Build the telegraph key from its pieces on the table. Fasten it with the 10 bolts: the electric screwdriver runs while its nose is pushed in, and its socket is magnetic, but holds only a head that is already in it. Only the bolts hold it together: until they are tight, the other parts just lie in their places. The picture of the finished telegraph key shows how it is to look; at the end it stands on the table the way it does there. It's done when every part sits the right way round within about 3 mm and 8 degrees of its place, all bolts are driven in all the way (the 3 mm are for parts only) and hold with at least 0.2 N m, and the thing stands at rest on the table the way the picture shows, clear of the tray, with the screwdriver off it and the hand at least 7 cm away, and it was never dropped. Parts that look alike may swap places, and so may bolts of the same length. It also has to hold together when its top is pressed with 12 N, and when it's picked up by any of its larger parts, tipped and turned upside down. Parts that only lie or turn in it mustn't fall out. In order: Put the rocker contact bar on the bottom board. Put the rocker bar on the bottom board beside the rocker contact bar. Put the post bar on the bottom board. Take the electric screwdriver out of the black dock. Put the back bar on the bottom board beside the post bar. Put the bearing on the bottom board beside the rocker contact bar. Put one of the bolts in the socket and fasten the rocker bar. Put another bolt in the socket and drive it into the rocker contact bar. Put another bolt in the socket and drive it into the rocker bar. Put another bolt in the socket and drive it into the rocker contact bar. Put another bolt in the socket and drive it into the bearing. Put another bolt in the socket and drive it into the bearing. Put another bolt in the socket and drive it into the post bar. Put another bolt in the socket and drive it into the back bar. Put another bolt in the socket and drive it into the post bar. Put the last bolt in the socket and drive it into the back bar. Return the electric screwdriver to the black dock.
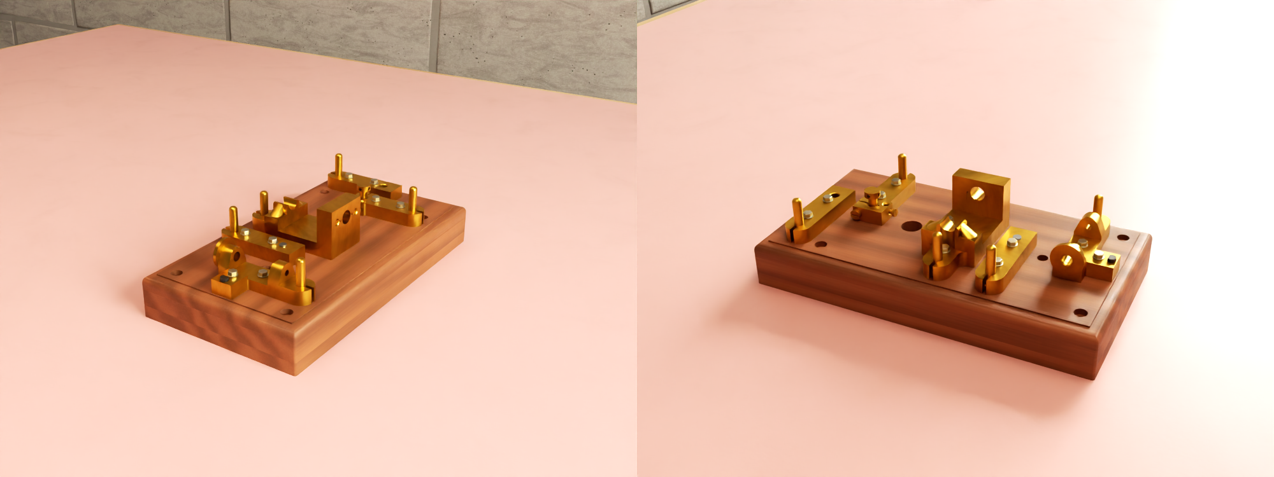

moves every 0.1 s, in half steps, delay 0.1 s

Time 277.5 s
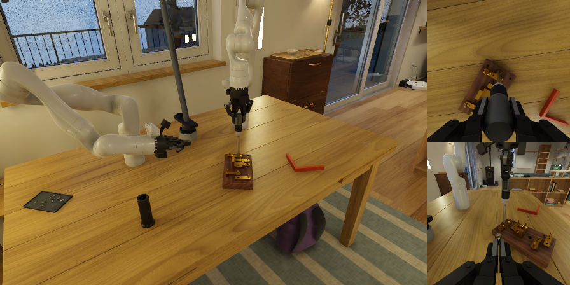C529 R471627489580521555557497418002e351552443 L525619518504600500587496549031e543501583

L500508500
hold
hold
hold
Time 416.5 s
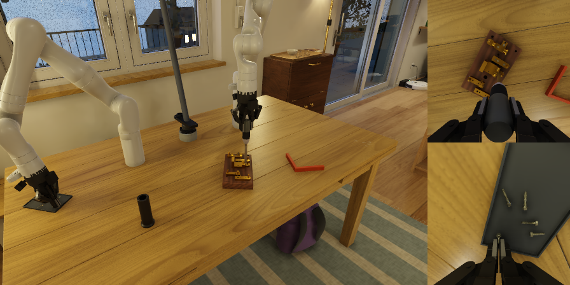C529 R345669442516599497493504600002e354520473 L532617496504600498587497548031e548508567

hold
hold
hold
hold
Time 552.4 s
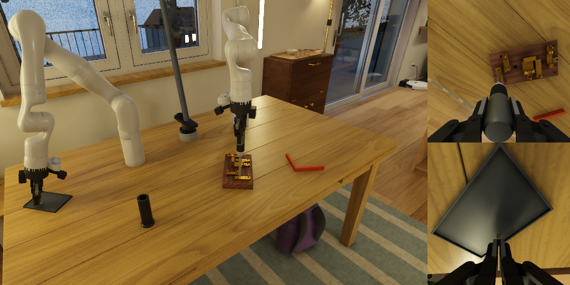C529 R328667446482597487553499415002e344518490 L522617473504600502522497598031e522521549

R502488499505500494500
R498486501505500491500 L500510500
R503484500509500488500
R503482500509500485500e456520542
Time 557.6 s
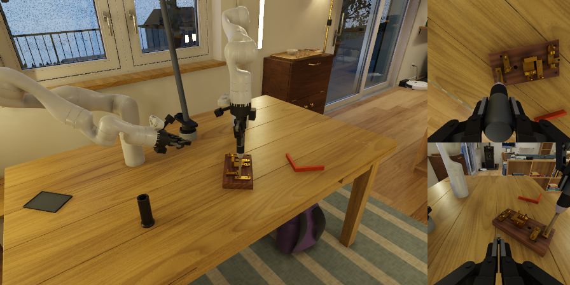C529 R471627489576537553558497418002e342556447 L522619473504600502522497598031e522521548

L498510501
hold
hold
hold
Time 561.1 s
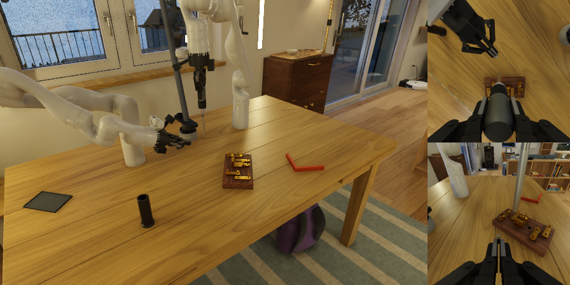C529 R471627489576537553558497418002e342556447 L484579493504600501503498600031e509512566

L449492496503496500500
L463500488
L474502490
L487502493
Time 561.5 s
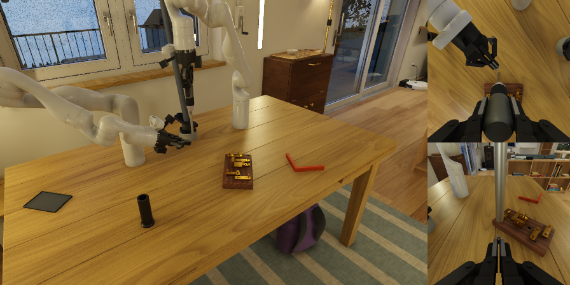C529 R471627489576537553558497418002e342556447 L474577492504600503501497600031e504517561

L494502495
hold
hold
hold
hold
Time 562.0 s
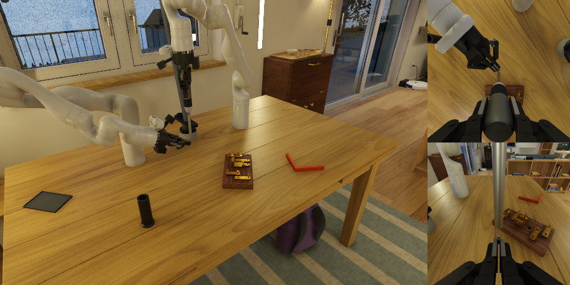C529 R471627489576537553558497418002e342556447 L473578491503600503501497600031e502518560

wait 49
L500502500
L498506501
L497510500
L497512500
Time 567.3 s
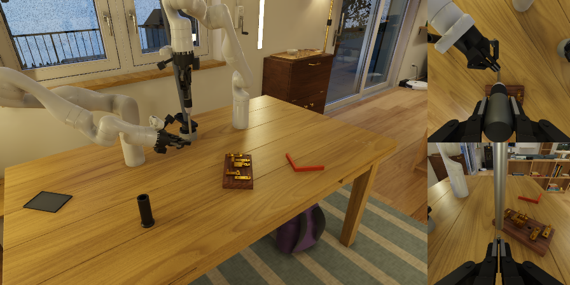C529 R471627489576537553558497418002e342556447 L473578491503600503501497600031e503518560

L499510498
R500498500 L499508498
L499506498
L500508500
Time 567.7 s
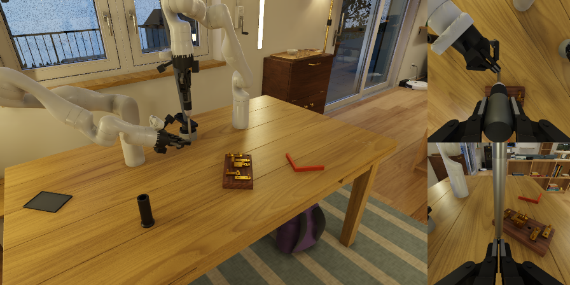C529 R471627489576537553558497418002e342556447 L473581491503600503501497600031e502518560

L500506500e495496509
hold
hold
hold
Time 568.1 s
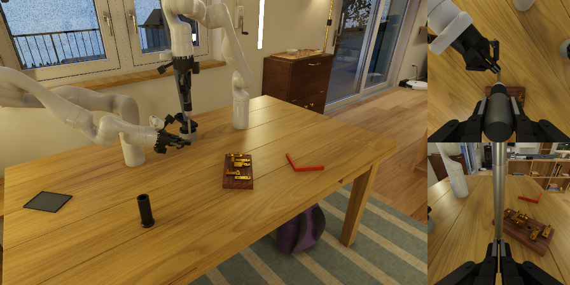C529 R471627489576538553558497418002e342556447 L473582491503600502501498600031e502518561

hold
hold
L499502498
L499502496
L499502496498500501500
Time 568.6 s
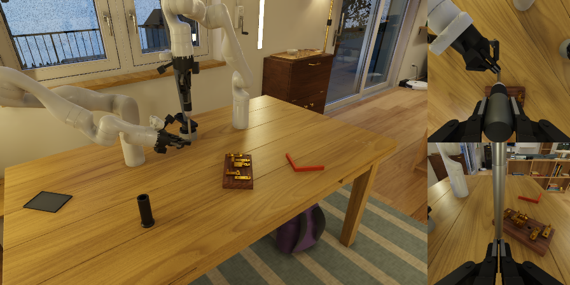C529 R471627489576538553558497418002e342556447 L473582491504600503501497600031e501518561

L503502500
L502500503
L497500502
L494500502
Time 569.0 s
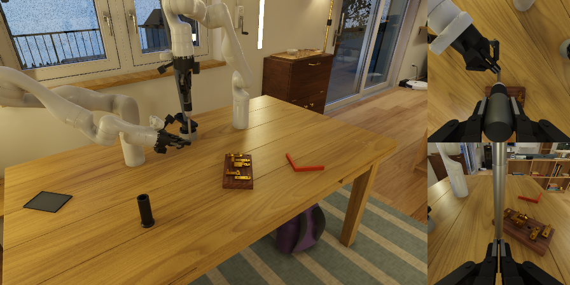C529 R471627489576538553558497418002e342555447 L473582491503600502501498600031e502517561

L496500501
L499500498500508500500
L500500497501530502500
L500500497500550503500e522494496
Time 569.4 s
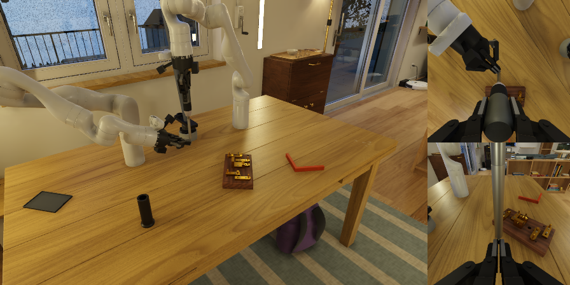C529 R471627489576538553558497418002e342556447 L472581491504600502503498600031e501518561

L500500500500562503500e535492493
L499500498498566501500e540494487
L500500500498568501500e545496483
L502500499500568503500e545500480
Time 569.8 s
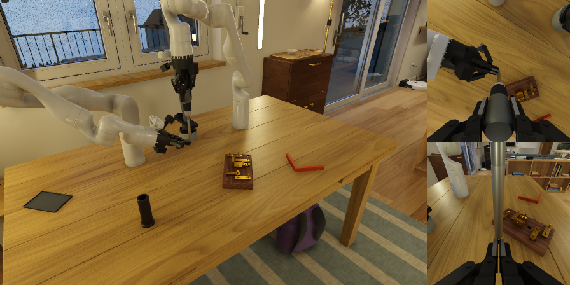C529 R471627489576538553558497418002e342556447 L473582491505600500545498589031e507517559

L502500499501566502500e544504478
L500500497501566502500e542506475
L500500500500562503500
L502498499500556503500
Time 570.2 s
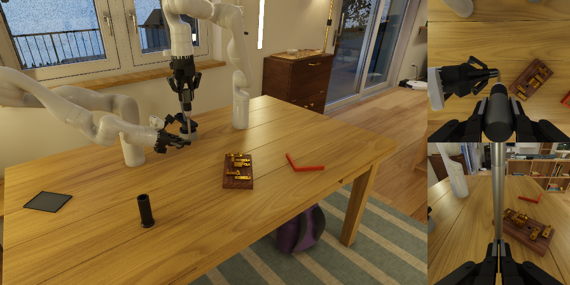C529 R471627489576538553558497418002e342556447 L474582490504600499583497556031e515518554

L500498500498532501500
R500500500 L497500500500502500500
L497502500498486501500
L497502500498482501500
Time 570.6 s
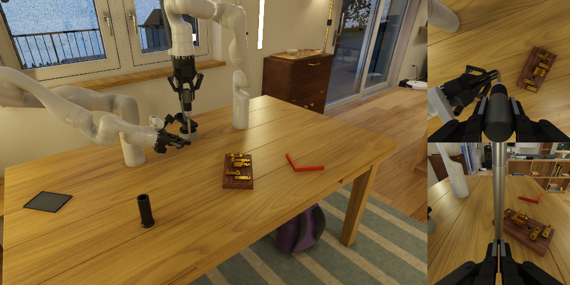C529 R471627489576537553558497418002e342556447 L474581490503600498594498535031e517518553

L497502500498482501500
L499502498500482500500
L499502498498488501500
hold
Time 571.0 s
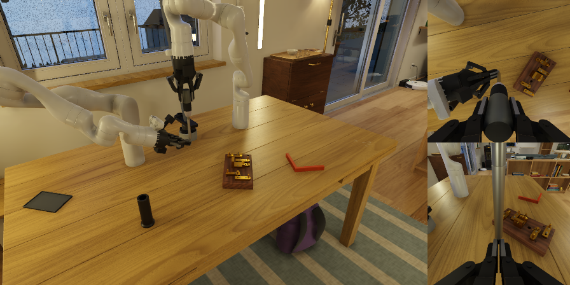C529 R471627489576538553558497418002e342556447 L474582490504600498588497547031e516518554

hold
hold
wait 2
L500502500
L503500500
